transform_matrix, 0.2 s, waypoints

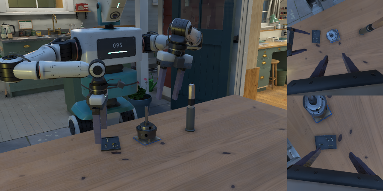R 385 -209 79, 0 -1 -100, 83 -56 0, 120. L 516 14 224, -9 -15 -98, 14 98 -17, 60. Base. Camera 1305 -592 540, -81 51 -30, 54 84 -1
right matrix: 0.563 0.826 -0.001 0.385 0.826 -0.563 -0.006 -0.209 -0.005 0.003 -1.000 0.079; gripper: 0.120
left matrix: -0.985 0.144 -0.094 0.516 0.158 0.975 -0.154 0.014 0.069 -0.167 -0.984 0.224; gripper: 0.060
base: 0.000 0.000 0.000

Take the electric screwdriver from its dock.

right matrix: 0.330 0.944 0.001 0.372 0.944 -0.330 -0.006 -0.188 -0.005 0.003 -1.000 0.072
left matrix: -0.992 -0.029 -0.121 0.531 -0.003 0.978 -0.206 0.059 0.125 -0.204 -0.971 0.225
